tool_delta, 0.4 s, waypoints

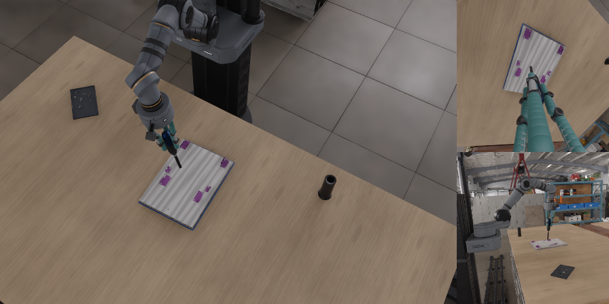R -166 1277 842, 16 99 -3, 79 -11 60, 30. Base. Camera 1475, 1 84 54, 100 -2 0

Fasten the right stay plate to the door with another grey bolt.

R413536524509511488479 B500500500
